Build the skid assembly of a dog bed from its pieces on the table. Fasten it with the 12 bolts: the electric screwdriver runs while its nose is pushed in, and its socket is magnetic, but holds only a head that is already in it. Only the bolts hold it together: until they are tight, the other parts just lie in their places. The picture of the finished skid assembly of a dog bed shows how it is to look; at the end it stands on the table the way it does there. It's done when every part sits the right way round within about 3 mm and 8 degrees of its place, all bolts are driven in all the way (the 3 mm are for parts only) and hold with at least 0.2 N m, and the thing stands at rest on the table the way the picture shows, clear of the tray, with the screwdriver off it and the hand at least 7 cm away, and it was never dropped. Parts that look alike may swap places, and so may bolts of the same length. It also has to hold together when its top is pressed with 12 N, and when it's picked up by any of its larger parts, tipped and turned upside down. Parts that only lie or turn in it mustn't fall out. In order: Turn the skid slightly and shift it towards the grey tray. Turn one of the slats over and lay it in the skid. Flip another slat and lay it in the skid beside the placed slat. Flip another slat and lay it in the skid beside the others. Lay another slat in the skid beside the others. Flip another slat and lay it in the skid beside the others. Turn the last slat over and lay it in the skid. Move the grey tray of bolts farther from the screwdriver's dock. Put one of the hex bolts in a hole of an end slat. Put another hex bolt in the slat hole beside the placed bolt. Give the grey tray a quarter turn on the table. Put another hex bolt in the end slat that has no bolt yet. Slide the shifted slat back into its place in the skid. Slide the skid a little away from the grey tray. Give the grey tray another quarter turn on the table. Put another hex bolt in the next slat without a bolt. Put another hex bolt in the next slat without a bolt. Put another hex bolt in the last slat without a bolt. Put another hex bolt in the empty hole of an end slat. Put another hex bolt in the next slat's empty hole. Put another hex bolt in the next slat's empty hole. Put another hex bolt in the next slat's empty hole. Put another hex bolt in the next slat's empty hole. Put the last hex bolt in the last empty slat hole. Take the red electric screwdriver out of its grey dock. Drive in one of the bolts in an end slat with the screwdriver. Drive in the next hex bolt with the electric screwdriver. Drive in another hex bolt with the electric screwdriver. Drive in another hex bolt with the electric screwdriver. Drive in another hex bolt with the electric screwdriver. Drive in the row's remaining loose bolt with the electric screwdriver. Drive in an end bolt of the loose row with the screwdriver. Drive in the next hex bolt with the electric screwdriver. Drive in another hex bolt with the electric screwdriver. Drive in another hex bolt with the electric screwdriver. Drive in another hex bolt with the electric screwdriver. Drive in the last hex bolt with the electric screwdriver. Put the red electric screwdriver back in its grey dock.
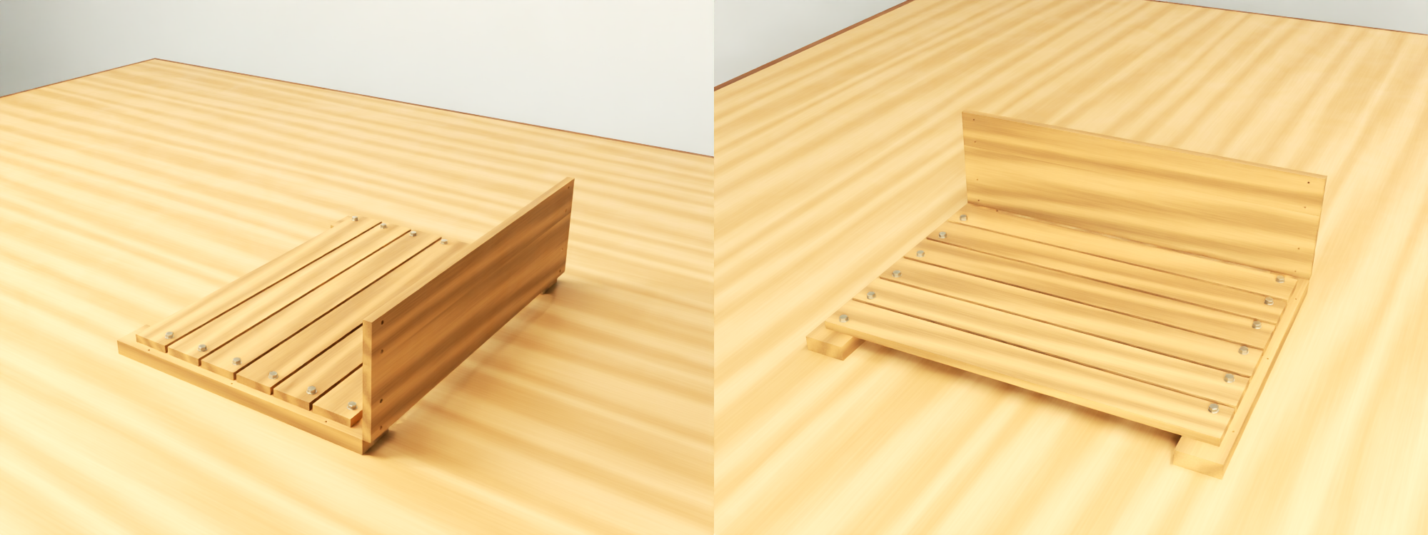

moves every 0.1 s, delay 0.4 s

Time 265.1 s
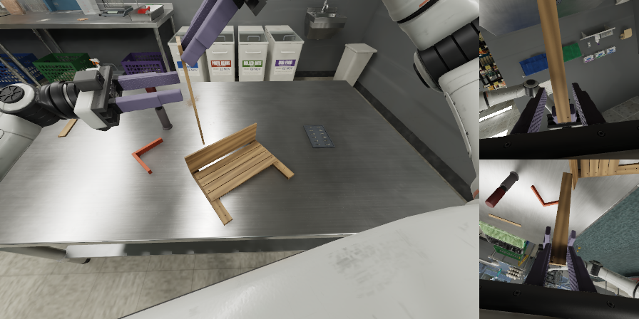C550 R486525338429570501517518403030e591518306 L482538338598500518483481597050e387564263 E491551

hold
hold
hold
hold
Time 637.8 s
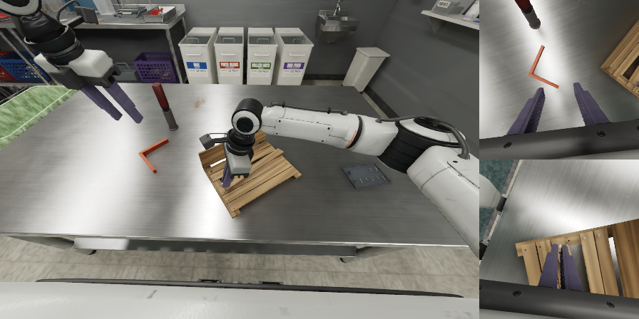C550 R490616316475597496477498597006e578549298 L420569344507598520597498477056e376525273 E502551

R508501487
R504501493
R501500498
hold
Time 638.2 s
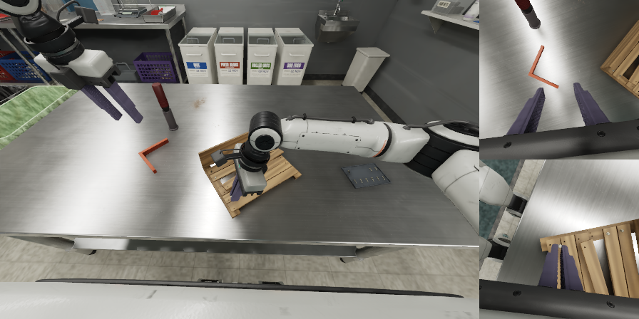C550 R497616305475597496477499597006e587548295 L419569344507598520597498477056e376525273 E502551

hold
hold
R500500500
hold
hold
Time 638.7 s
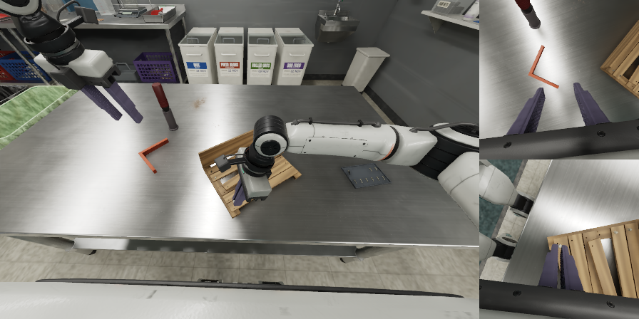C550 R498616303475597495477499597006e588549295 L420569344507598520597498477056e376525273 E502551

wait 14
R500503500
R499510500
R498515499
R499515499
R501513500
R501509500
R500505501
R500503502
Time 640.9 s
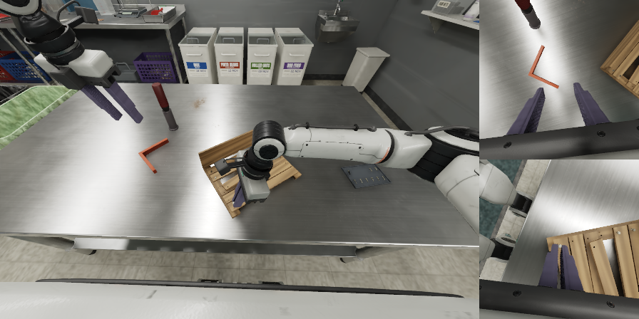C550 R498621303475597495477499597006e588552294 L420569344507598520597498477056e376525273 E502551

hold
R499501501
R498502500
R499502499
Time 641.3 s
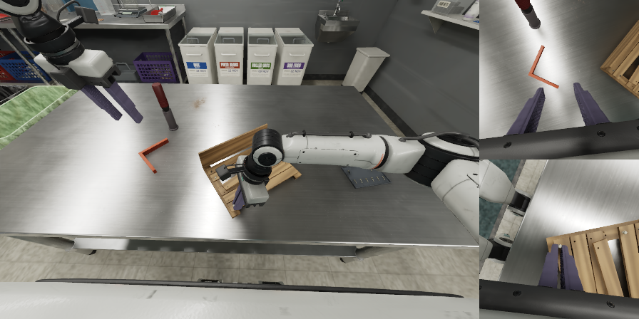C550 R498624303475597495477499597006e588553294 L420569344507598520597498477056e376525273 E502551

R500502497
R501502497
R502502498
R503502499
